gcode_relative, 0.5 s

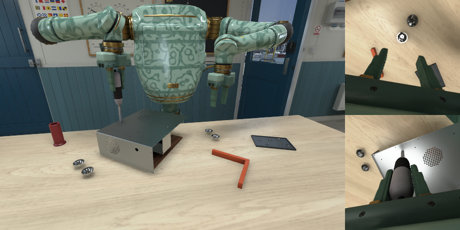R 357 -240 255, -6 -5 -100, -75 66 1, 31. L 369 157 176, -4 -2 -100, -47 88 0, 54. Base. Camera 981 -118 364, -93 12 -35, 14 99 -1

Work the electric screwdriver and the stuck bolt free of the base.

T1 G91 G1 X-2.9 Y0.6 Z1.0 A-1.9 B-1.4 C11.8 S20.7
